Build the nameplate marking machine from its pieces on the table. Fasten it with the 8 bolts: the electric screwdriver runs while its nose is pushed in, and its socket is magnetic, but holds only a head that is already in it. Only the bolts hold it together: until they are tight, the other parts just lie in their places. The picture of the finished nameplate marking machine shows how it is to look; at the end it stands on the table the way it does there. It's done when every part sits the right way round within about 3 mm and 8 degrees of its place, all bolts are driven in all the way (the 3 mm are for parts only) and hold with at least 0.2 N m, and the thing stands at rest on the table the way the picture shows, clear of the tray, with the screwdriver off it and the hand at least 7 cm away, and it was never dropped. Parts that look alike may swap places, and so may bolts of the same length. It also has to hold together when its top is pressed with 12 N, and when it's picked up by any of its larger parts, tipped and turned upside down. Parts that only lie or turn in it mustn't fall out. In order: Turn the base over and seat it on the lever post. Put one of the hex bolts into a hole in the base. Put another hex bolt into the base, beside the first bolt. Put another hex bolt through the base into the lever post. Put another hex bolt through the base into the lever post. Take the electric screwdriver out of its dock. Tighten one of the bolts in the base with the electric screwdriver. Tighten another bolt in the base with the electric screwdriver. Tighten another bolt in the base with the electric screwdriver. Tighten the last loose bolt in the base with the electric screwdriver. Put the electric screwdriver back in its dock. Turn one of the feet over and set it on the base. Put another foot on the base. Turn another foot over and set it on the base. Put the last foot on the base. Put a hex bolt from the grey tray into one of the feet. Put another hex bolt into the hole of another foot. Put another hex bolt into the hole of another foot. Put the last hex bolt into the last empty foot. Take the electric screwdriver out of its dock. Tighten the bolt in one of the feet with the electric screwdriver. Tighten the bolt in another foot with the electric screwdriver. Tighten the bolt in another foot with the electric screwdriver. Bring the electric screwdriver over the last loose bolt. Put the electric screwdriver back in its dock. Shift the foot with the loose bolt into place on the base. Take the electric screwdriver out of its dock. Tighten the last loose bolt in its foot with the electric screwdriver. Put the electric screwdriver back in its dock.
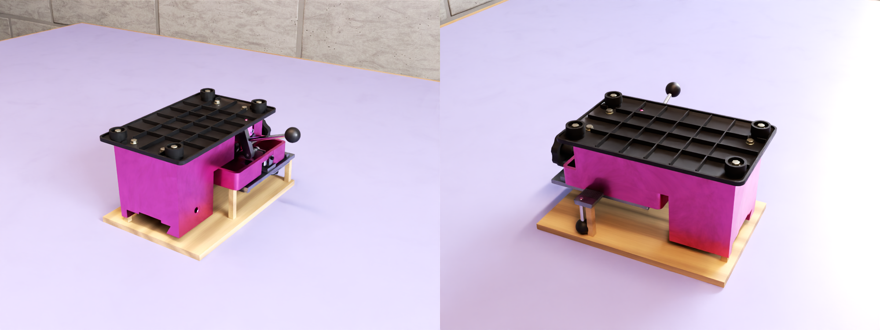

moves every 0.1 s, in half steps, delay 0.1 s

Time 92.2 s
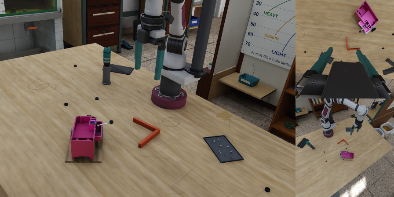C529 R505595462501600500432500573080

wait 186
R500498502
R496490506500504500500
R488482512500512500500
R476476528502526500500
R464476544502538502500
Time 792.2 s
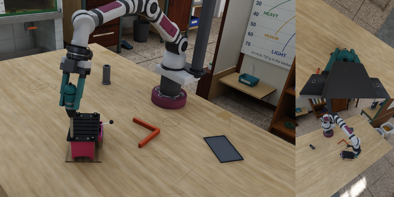C529 R448618440488593466406500534037

hold
hold
hold
hold
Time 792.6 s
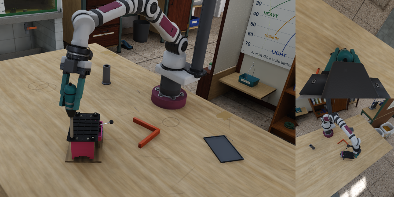C529 R448618440488593466406500533037

hold
R500508502
hold
R500508500
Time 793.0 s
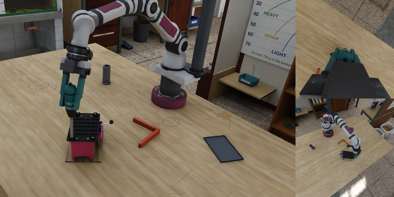C529 R448619440488593466406500533037

R500508500
hold
R500508502
hold
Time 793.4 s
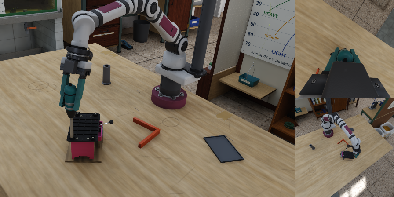C529 R448619440488593466406500533037

hold
hold
hold
hold
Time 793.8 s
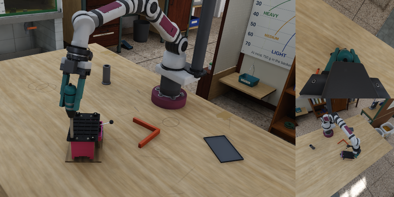C529 R448619440488593466406500533037

hold
hold
hold
hold
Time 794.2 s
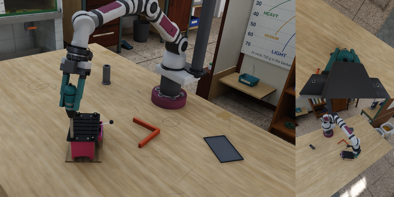C529 R448619440488593466406500533037

hold
hold
hold
hold
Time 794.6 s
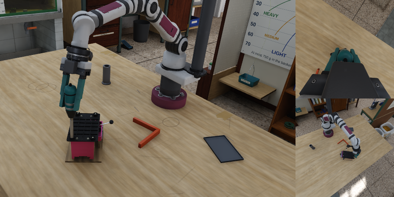C529 R448619440488593466406500533037

hold
hold
hold
hold
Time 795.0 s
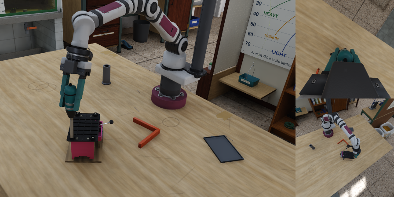C529 R448619440488593466406500533037

hold
hold
hold
hold
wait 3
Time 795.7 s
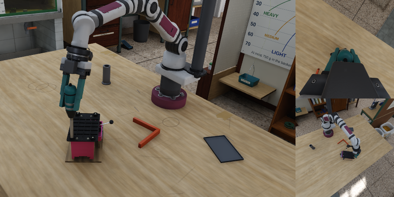C529 R448619440488593466406500533037

R500504500
R500494502
R500482506
R498464518
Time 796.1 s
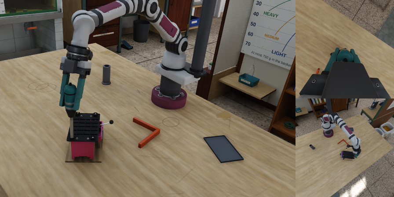C529 R448618440488593466406500533037

R494450538
R491454566
R489464590
R491478600
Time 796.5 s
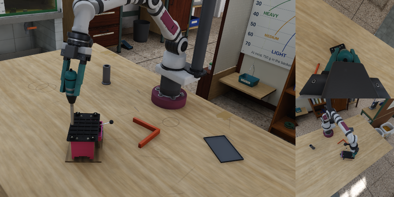C529 R447610450488593466406500533037

R491490596
R491500582
R493508566
R494514546
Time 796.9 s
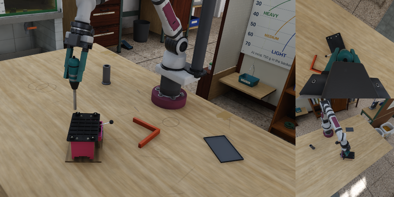C529 R445609469488593466406500533037

R496516528
R498512514
R500510506
hold
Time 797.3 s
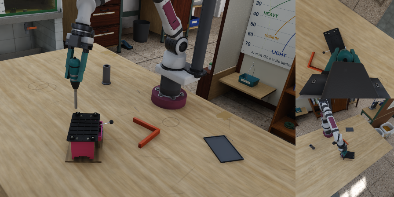C529 R444612474488593467406500533037

hold
hold
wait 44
R502500502500500502500
R508500506498500506500
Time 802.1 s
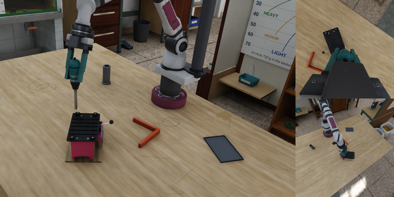C529 R444612474488593467406500533037

R514502512494500510500
R520502516492500516500
R524504518490500518500
R526506518490500518500
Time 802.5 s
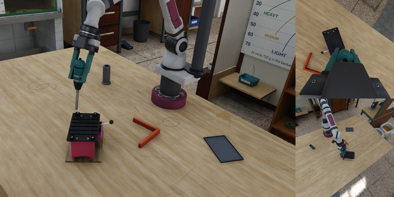C529 R447613476479590462406492534037

R524510516492500516500
R518510514494500512500
R512508510496500508500
R508508506498500504500
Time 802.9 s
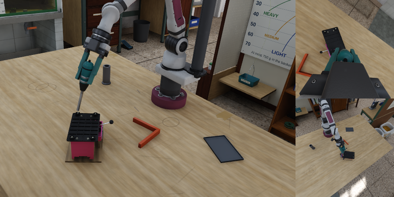C529 R452616479469585456408484535037

R506506504500500502500
hold
R500500500
hold
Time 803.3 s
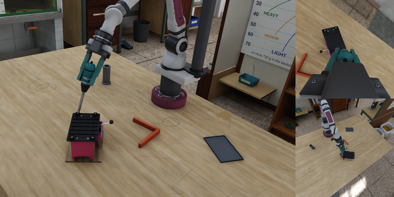C529 R453617480468584456408483535037

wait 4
R500500500
R500502498
R500504498
hold
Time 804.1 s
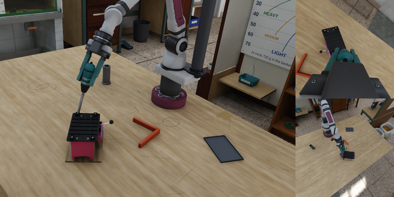C529 R452617480468584456408483535037

R498504500
R498506500500500500500
R498508500
R500508502
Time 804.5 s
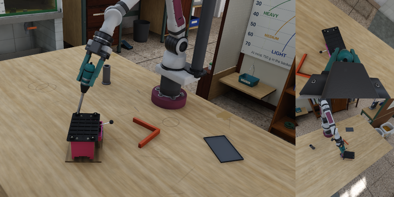C529 R452617480467584456408483535037

R500508502
R498510500
R498512500
R498512500
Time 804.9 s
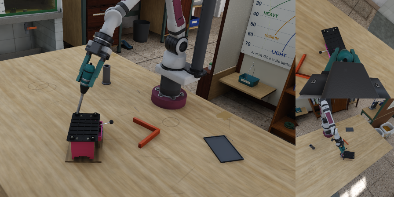C529 R452618479467583455408482535037

hold
R500510500
hold
hold
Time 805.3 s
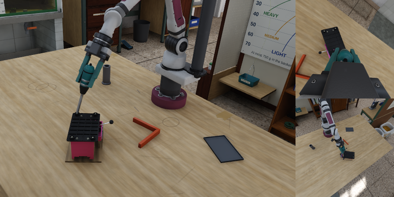C529 R452618479467583455408482535037

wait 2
R498506500
R498504500504500496500
R496504498504500494500
R494504498506500492500
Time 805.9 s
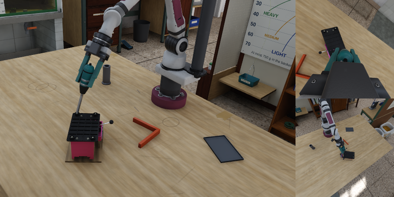C529 R451618479468584456408483535037

R492504496506500490500
R490506496506500490500
R490506496506500490500
R490504494506502488500
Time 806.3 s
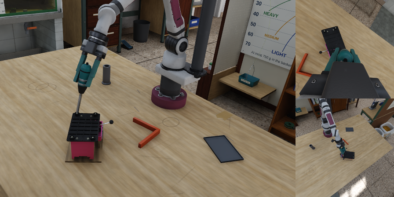C529 R450618478473587459407487534037

R490506494506502488500
R490506496506500490500
R490506496506500490500
R488506496506500490500
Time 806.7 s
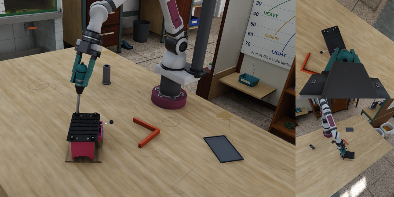C529 R448618477480590462406493534037

R488508496506500492500
R490506496506500494500
R492506496504502494500
R494506498504500496500
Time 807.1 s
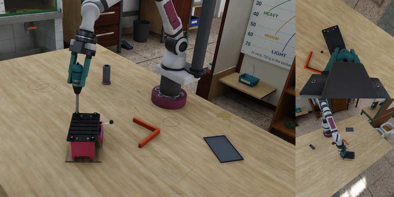C529 R445617476486593465406498533037

hold
R498508500
hold
R500510500
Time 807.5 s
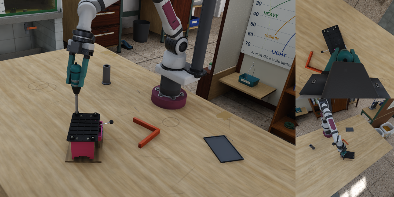C529 R445618475488593467406500533037

hold
R500510500
hold
hold
hold
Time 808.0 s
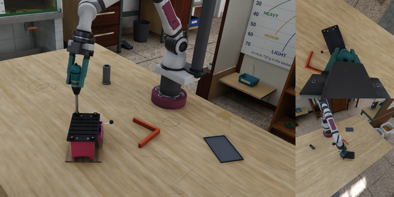C529 R445618475488594467406500534037

hold
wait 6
R498508502
R498502502
R500498502
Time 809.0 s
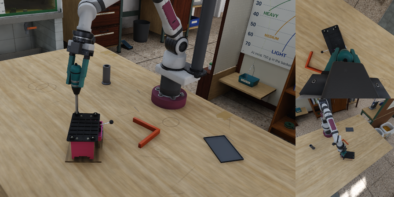C529 R445618475488593466406500533037

R500498502
R500498502
hold
hold
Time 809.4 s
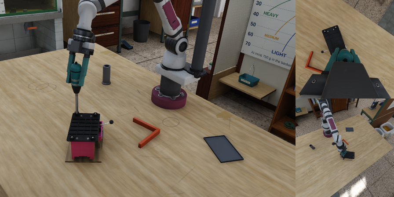C529 R445617475488593466406500533037

R500502502
R500504502
hold
R500506500
R500508502
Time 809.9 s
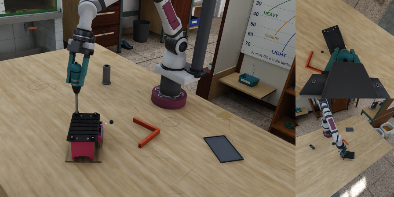C529 R445617476488593466406500533037

R500508502
R500510502
hold
R500510502
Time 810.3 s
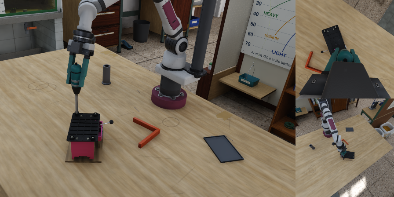C529 R445618476488593466406500533037

R500510502
hold
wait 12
R500506500
R500496500
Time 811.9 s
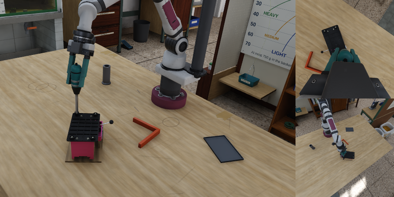C529 R445618476488593466406500533037

R502484500
R502476500
R502472498
R502478496
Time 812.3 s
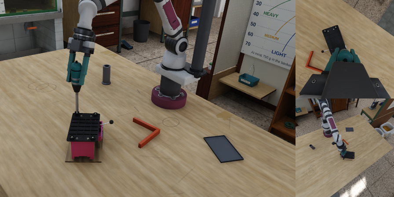C529 R445615476488594467406499533037

R502488494
hold
hold
hold
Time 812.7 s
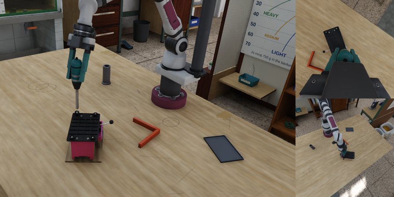C529 R445613475488594467406499533037

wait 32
R500500500
R498504502
R498506504
R498508504
R498508504
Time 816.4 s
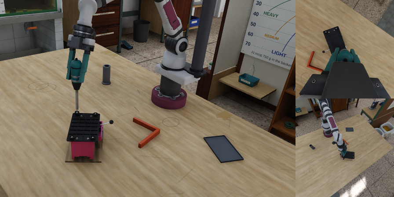C529 R445613475488594467406499533037

R498508504
R498506504
R500504502
R500504500
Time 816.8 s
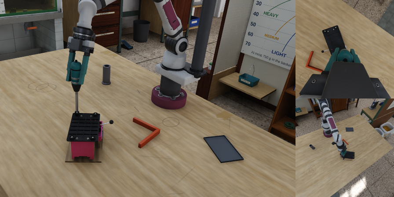C529 R445615476488594467406499533037

R500502500
hold
R500498502
hold
hold
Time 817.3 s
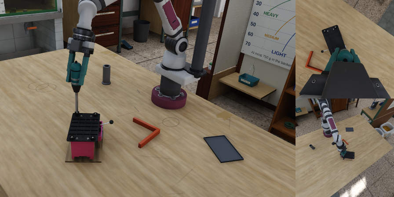C529 R445616476488594467406499533037

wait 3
R500500500
R500502498
R502502498
R502502500
R500502500
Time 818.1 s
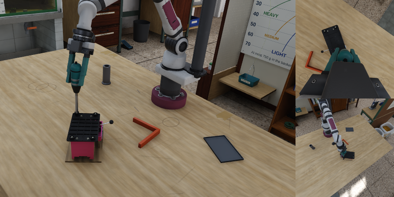C529 R445617476488594467406499533037

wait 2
R500502500
hold
R502504500
hold
